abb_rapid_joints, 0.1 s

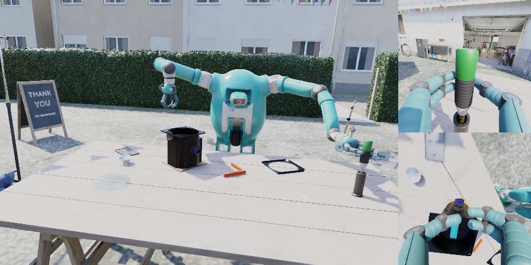R joints 99 95 -86 108 107 -87 -121, 396 -392 295, -1 0 -100, -89 45 1, 10, tips 0 -14 129, 12 13 131, -12 13 130. L joints 78 65 -119 59 -36 -41 -102, 696 583 206, 95 29 -7, 29 -96 2, 29, tips 0 24 145, 12 -22 146, -12 -23 146. Torso joints 487. Base. Camera 1961 39 587, -95 -15 -26, -16 99 3
T_ROB_R: MoveAbsJ [99.1,95.2,-86.3,107.6,107.2,-87.0,-121.0], vmax, fine, tool0;
T_ROB_R: g_MoveTo 9.7;
T_ROB_R: Set_thumb [0.0,-13.9,129.2];
T_ROB_R: Set_index [11.5,13.0,130.6];
T_ROB_R: Set_middle [-11.5,12.6,130.5];
T_ROB_L: MoveAbsJ [78.0,65.4,-119.0,59.0,-35.8,-41.2,-101.7], vmax, fine, tool0;
T_ROB_L: g_MoveTo 29.0;
T_ROB_L: Set_thumb [0.0,23.8,144.6];
T_ROB_L: Set_index [11.5,-22.1,145.8];
T_ROB_L: Set_middle [-11.5,-22.6,145.7];
Set_torso [487.2];
Set_base [0.0,0.0,0.0];

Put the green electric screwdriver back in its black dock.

T_ROB_R: MoveAbsJ [99.0,95.2,-86.4,107.6,107.2,-87.0,-121.0], vmax, fine, tool0;
T_ROB_R: Set_index [11.5,12.7,130.9];
T_ROB_R: Set_middle [-11.5,12.9,130.6];
T_ROB_L: MoveAbsJ [78.1,65.5,-119.1,59.2,-35.7,-41.2,-101.8], vmax, fine, tool0;
T_ROB_L: g_MoveTo 14.1;
T_ROB_L: Set_thumb [0.0,4.3,137.3];
T_ROB_L: Set_index [11.5,-3.7,139.9];
T_ROB_L: Set_middle [-11.5,-7.2,140.6];
